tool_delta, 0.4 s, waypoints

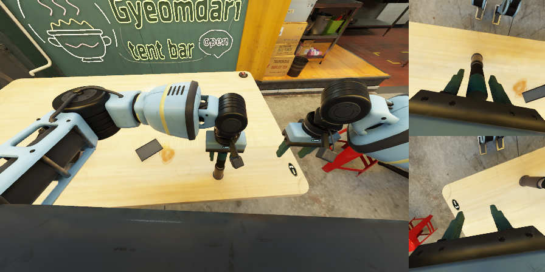R 279 384 221, 0 100 0, -100 0 5, 60. L 60 423 227, 0 100 0, -100 0 3, 56. Base. Camera 582, 0 80 60, 100 0 0

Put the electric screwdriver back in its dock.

R500500500 L499499425500500500500 B500500500
